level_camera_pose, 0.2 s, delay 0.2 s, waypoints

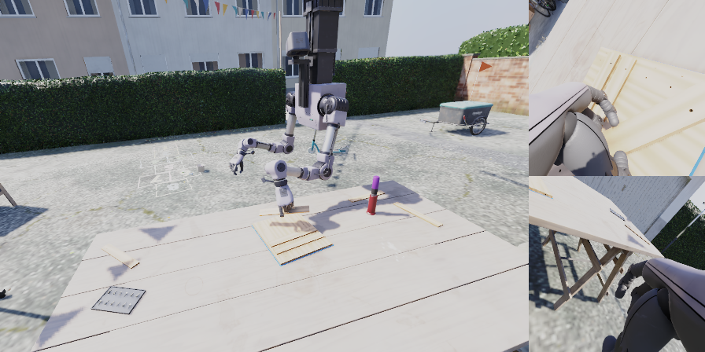R -217 665 1531, -6 98 -16, -50 -17 -85, 32, tips 15 14 110, 24 78 111, 5 44 74, -11 40 66, -27 37 59. L 66 648 1008, 16 94 31, -7 -30 95, 19, tips 15 -24 109, 23 -70 109, 5 -45 63, -12 -43 56, -28 -40 51. Base. Camera 734, -2 41 91, 100 5 0
R446666633494598484450483415032t500500500i500500500m500500500r500500500l500500500 L516662502516594531493470595019t500500500i500500500m500500500r500500500l500500500 B500500500

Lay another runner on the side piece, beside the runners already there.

R446666633494599484450484415032 L516669495504599509454494588004t503485494i499515493
